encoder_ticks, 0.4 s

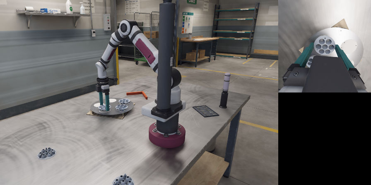R joints -2 41 100 -11 45 -83, 421 18 54, 1 0 -100, 96 -28 1, 74. Camera -425 704 510, 61 -72 -33, -77 -64 -1
2022,2517,3184,1922,2556,1099,74

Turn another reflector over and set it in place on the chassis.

2020,2522,3188,1925,2545,1103,68
